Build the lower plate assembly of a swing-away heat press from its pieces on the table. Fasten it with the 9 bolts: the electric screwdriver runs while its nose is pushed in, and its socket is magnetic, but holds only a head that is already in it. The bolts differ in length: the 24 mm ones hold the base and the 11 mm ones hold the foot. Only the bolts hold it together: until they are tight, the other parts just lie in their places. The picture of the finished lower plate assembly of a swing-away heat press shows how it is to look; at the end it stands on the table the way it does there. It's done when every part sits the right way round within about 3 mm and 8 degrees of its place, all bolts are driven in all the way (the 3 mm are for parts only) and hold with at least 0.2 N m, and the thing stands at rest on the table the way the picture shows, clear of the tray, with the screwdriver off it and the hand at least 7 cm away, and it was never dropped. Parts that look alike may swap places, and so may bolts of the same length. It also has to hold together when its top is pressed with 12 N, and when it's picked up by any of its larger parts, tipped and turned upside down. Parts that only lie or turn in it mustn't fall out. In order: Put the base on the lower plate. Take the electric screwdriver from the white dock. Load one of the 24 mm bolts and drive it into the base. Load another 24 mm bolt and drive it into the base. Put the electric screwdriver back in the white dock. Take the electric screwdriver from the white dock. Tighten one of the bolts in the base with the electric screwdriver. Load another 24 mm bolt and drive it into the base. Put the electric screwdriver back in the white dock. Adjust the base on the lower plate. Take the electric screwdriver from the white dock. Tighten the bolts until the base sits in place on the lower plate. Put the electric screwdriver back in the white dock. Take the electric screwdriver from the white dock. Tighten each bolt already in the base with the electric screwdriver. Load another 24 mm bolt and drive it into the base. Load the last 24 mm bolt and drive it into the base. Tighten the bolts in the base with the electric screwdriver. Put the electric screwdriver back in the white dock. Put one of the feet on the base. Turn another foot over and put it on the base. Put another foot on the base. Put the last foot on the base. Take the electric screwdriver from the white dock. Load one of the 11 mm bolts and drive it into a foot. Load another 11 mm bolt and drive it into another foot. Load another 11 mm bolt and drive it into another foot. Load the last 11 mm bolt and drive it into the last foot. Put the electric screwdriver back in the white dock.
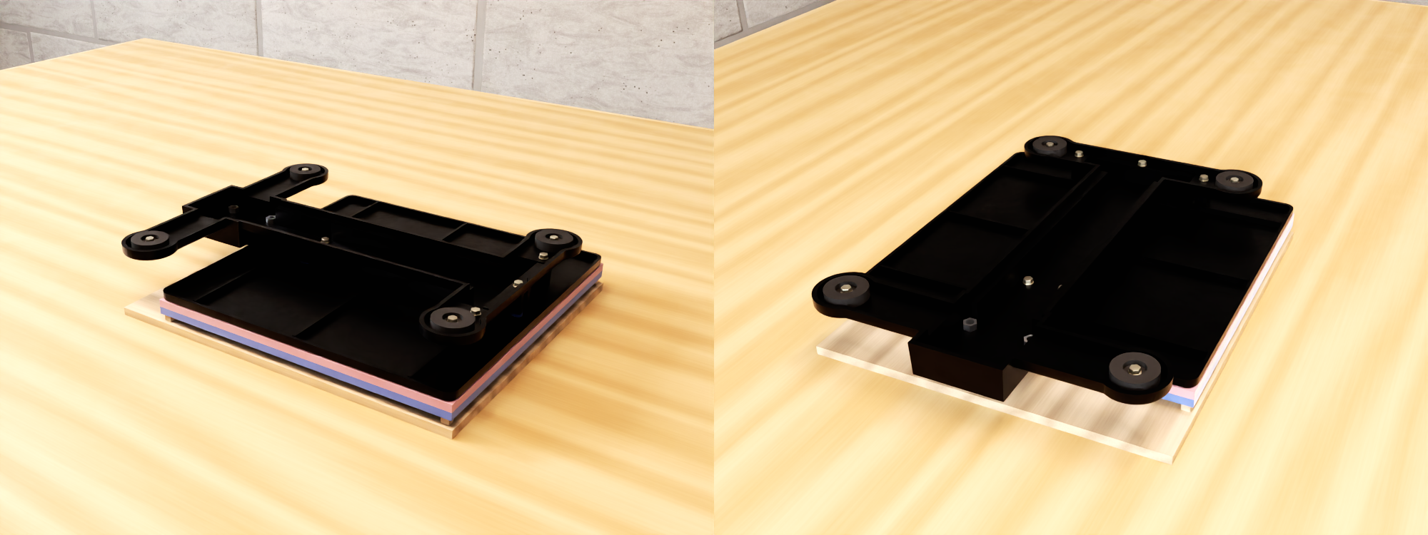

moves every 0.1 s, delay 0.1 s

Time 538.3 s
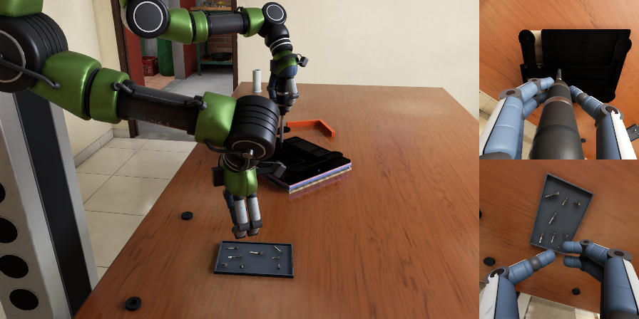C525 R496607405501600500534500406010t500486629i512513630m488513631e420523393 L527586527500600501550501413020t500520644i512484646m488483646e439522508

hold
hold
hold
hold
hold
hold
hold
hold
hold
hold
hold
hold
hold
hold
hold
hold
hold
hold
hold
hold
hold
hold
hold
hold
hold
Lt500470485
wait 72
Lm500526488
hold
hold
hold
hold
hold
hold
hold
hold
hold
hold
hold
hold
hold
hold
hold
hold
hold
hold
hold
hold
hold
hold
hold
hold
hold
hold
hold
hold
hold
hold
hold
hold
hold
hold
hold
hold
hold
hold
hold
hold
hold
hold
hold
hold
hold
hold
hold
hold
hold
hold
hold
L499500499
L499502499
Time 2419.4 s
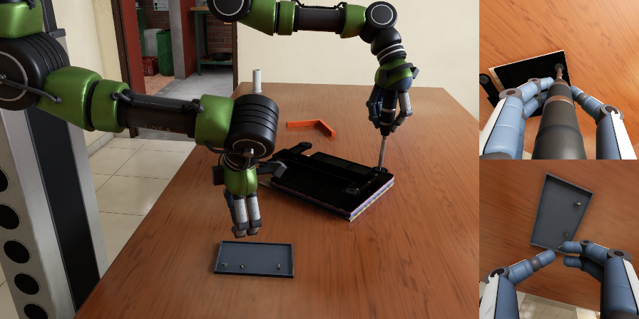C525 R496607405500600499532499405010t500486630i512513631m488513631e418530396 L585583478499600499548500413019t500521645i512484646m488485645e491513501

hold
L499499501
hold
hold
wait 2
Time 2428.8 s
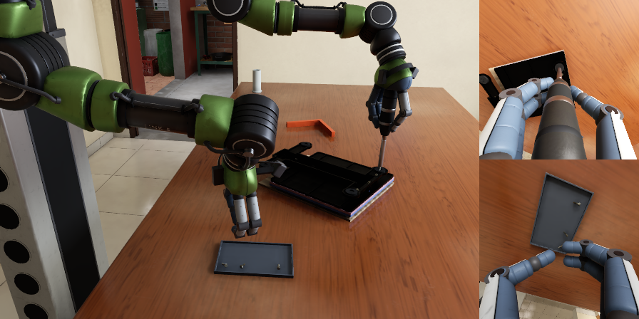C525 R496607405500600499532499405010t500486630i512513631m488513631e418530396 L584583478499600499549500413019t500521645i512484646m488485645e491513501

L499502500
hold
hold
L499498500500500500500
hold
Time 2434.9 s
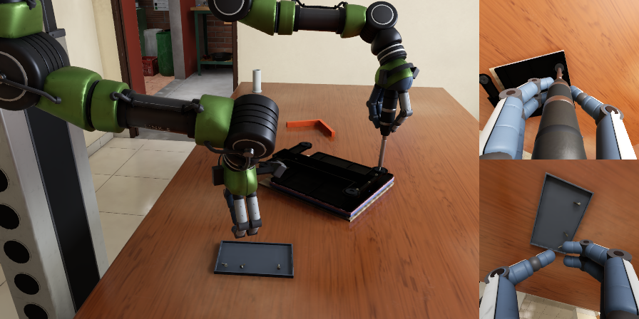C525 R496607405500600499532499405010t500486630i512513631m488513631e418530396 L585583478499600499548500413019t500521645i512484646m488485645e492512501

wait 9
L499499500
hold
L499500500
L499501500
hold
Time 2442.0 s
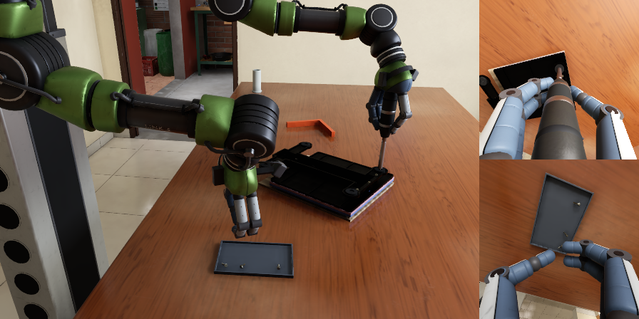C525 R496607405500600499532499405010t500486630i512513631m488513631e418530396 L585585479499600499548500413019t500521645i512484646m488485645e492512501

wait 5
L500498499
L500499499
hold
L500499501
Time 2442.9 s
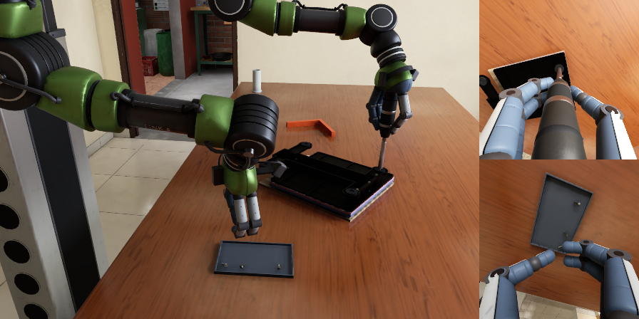C525 R496607405500600499532499405010t500486630i512513631m488513631e418530396 L585585479499600499549500413019t500521645i512484646m488485645e492512501

L499500502
hold
L498499502
L497499502
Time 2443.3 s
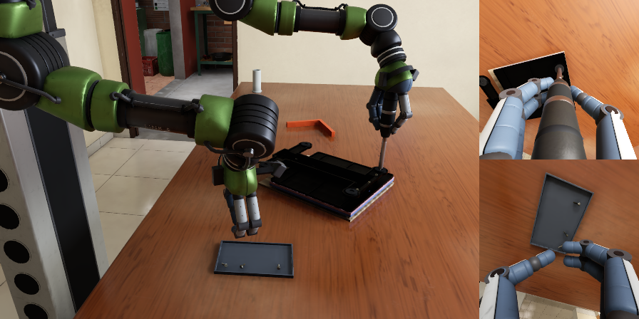C525 R496607405500600499532499405010t500486630i512513631m488513631e418530396 L585585479499600499548500413019t500521645i512484646m488485645e492512501

L496499501
L496499500
hold
L497499498
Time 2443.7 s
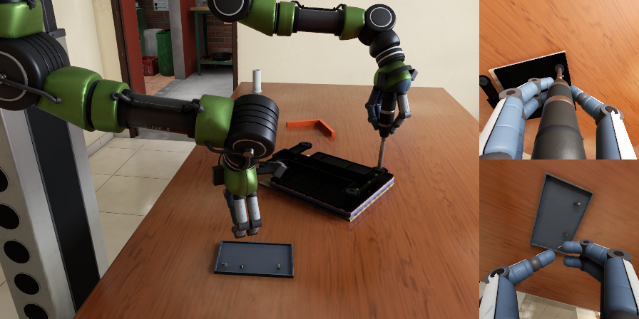C525 R496607405500600499532499405010t500486630i512513631m488513631e418530396 L584585479499600499549500413019t500521645i512484646m488485645e491513501

L498498498
L499498497
L500499497
L500499497
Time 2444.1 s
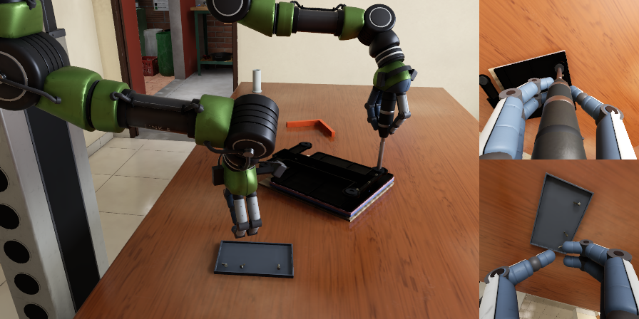C525 R496607405500600499532499405010t500486630i512513631m488513631e418530396 L584585478499600499548500413019t500521645i512484646m488485645e491513501

L500498498
hold
hold
hold
hold
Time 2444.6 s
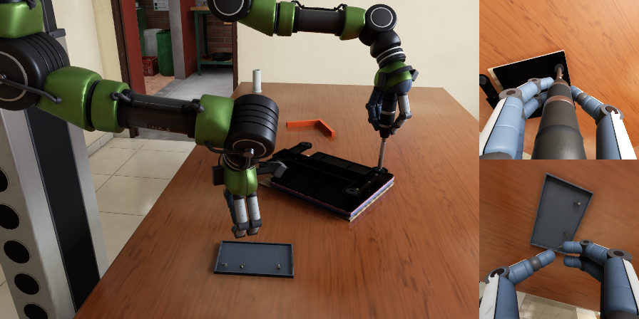C525 R496607405500600499532499405010t500486630i512513631m488513631e418530396 L584585478499600499548500413019t500521645i512484646m488485645e492513501

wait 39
L499499501
L499499502
L499500503
L499499504
L499499504
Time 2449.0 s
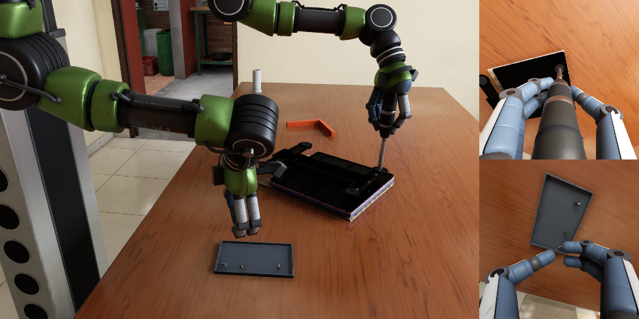C525 R496607405500600499532499405010t500486630i512513631m488513631e418530396 L585585478499600499548500413019t500521645i512484646m488485645e492512501

L499499504
hold
L499499502
hold
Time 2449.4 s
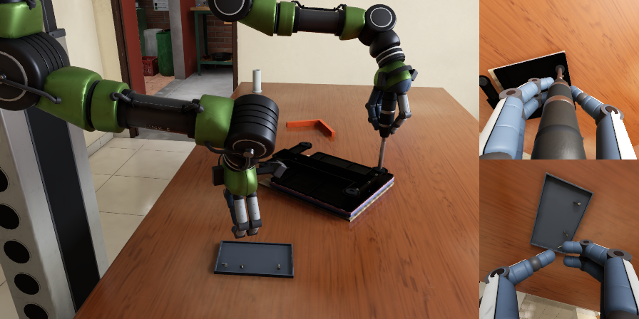C525 R496607405500600499532499405010t500486630i512513631m488513631e418530396 L585585479499600498548499413019t500521645i512484646m488485645e492512501

hold
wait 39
L499499500
L499499499
L499499498
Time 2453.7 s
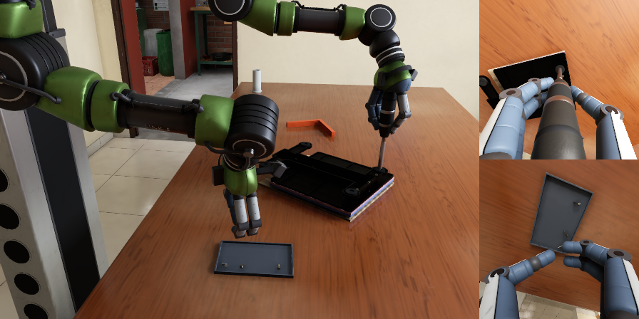C525 R496607405500600499532499405010t500486630i512513631m488513631e418530396 L585585479499600498548499413019t500521645i512484646m488485645e492512501

L499499498
L500499498
hold
L501498499
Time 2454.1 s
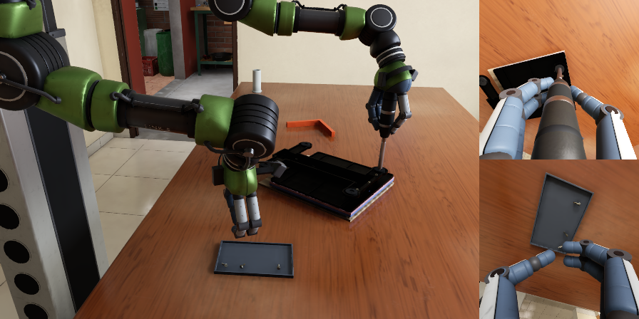C525 R496607405500600499532499405010t500486630i512513631m488513631e418530396 L585585479499600499549499413019t500521645i512484646m488485645e492512501

L501499500
L501499500
hold
L500498500
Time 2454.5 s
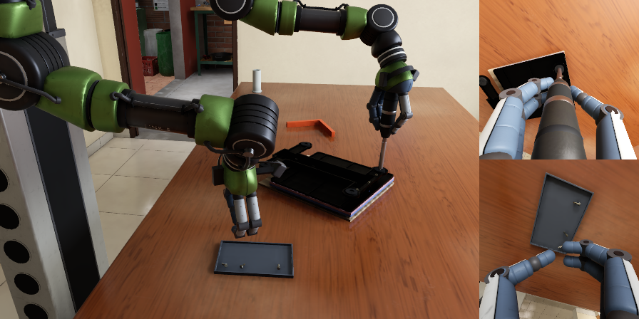C525 R496607405500600499532499405010t500486630i512513631m488513631e418530396 L585585479498600499549500413019t500521645i512484646m488485645e493512501

hold
hold
hold
hold
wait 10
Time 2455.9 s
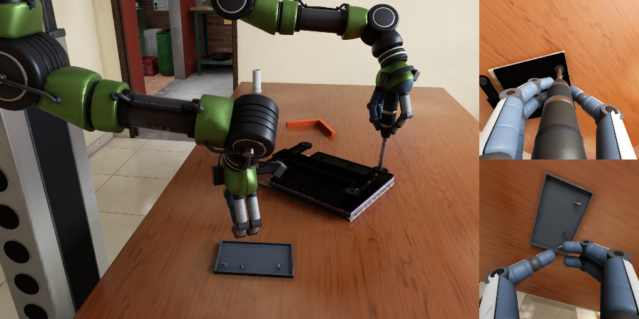C525 R496607405500600499532499405010t500486630i512513631m488513631e418530396 L585585479498600499548500413019t500521645i512484646m488485645e493511501

hold
hold
hold
hold
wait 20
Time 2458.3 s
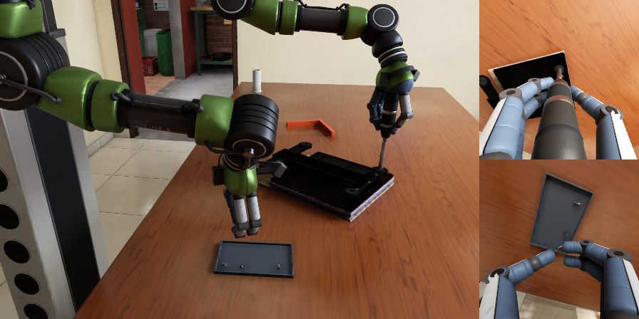C525 R496607405500600499532499405010t500486630i512513631m488513631e418530396 L585585479498600499548500413019t500521645i512484646m488485645e493511501

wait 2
L499499500
L497499500
L496499501
L495500501
L495500501
L495499501
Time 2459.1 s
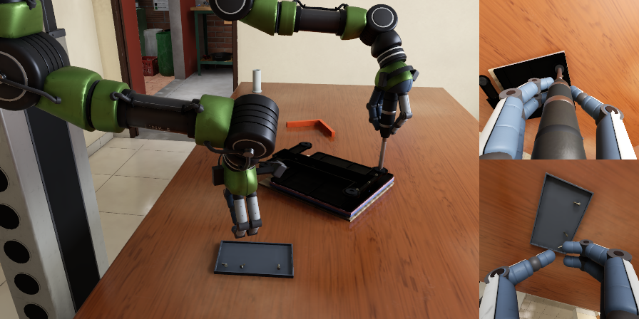C525 R496607405500600499532499405010t500486630i512513631m488513631e418530396 L585585479499600499548500413019t500521645i512484646m488485645e492512501

hold
hold
hold
hold
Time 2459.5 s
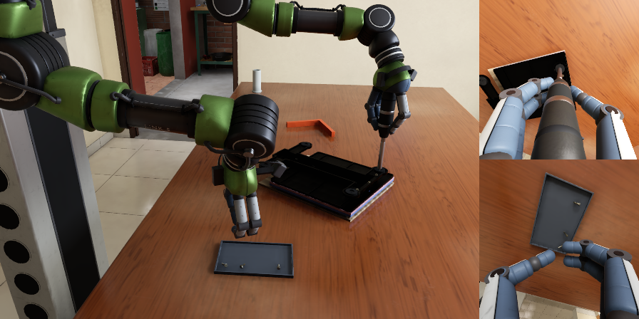C525 R496607405500600499532499405010t500486630i512513631m488513631e418530396 L584585479500600499548499413019t500521645i512484646m488485645e491513501

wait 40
L499499500
L500499499
L501499499
L501498499
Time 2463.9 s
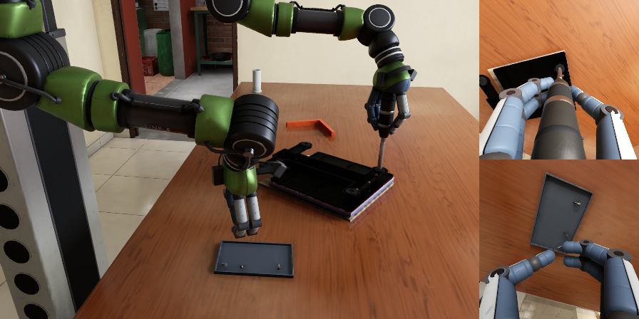C525 R496607405500600499532499405010t500486630i512513631m488513631e418530396 L584585479499600499549499413019t500521645i512484646m488485645e491513501

hold
hold
hold
hold
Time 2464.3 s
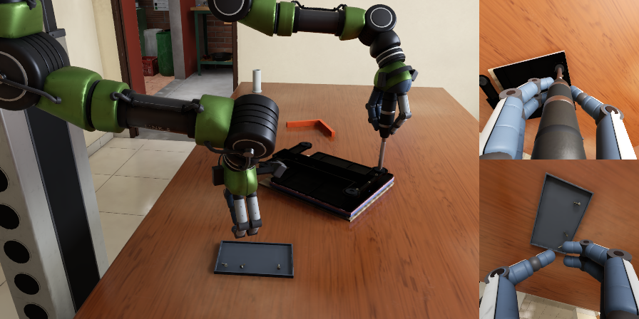C525 R496607405500600499532499405010t500486630i512513631m488513631e418530396 L585585479499600499549500413019t500521645i512484646m488485645e492512501

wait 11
L499499500
L499501500
L499504500
L498506500
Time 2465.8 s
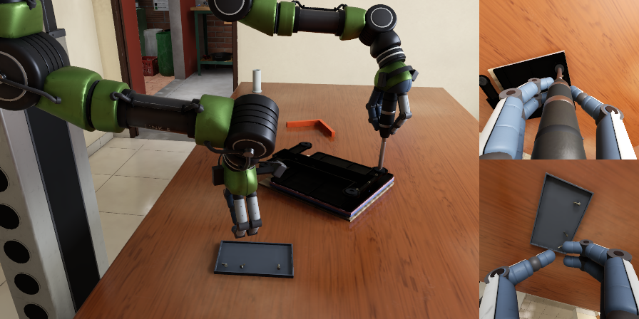C525 R496607405500600499532499405010t500486630i512513631m488513631e418530396 L585585479499600499549500413019t500521645i512484646m488485645e492512501

hold
L498504500
hold
hold
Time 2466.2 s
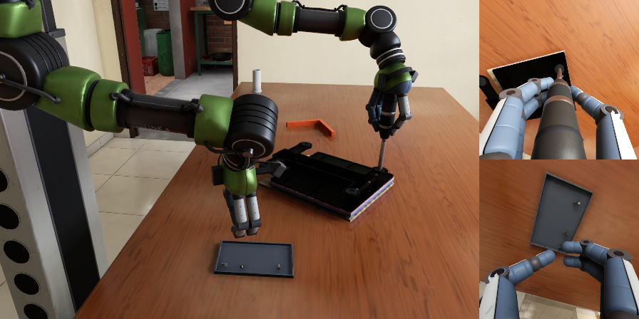C525 R496607405500600499532499405010t500486630i512513631m488513631e418530396 L585586479499600499548500413019t500521645i512484646m488485645e492512501

L498504500
hold
hold
hold
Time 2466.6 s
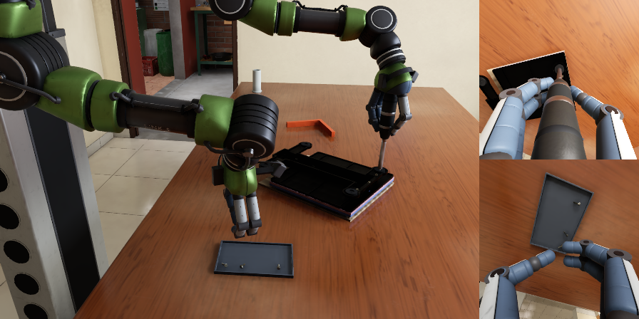C525 R496607405500600499532499405010t500486630i512513631m488513631e418530396 L585586478499600499548500413019t500521645i512484646m488485645e492512501

L498504501
hold
hold
L498504500
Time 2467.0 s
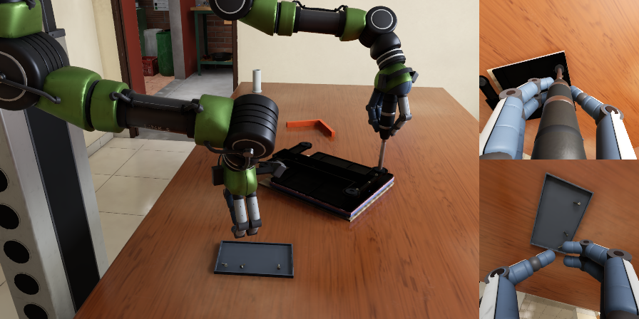C525 R496607405500600499532499405010t500486630i512513631m488513631e418530396 L585586479499600499548500413019t500521645i512484646m488485645e493512501

hold
L498504500
hold
hold
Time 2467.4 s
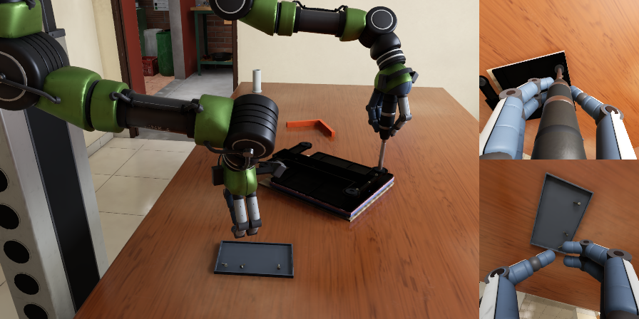C525 R496607405500600499532499405010t500486630i512513631m488513631e418530396 L585586478499600499548500413019t500521645i512484646m488485645e493512501

L498504500
hold
hold
L498504501
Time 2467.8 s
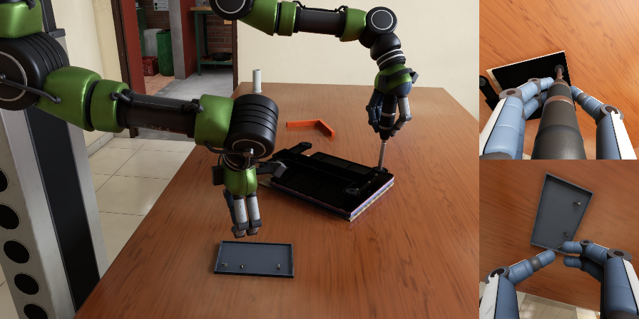C525 R496607405500600499532499405010t500486630i512513631m488513631e418530396 L585586478499600499548500413019t500521645i512484646m488485645e493512501

hold
hold
L498504500
hold
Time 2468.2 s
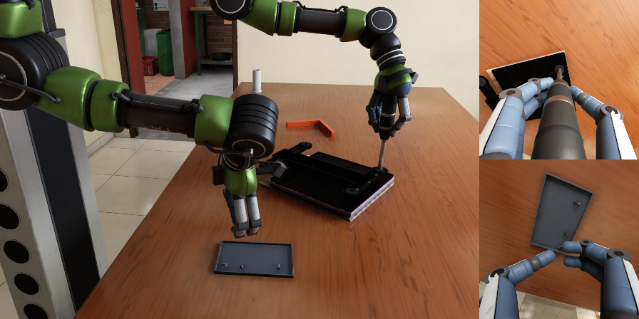C525 R496607405500600499532499405010t500486630i512513631m488513631e418530396 L585586479499600499548500413019t500521645i512484646m488485645e493512501

L498504500
hold
hold
hold
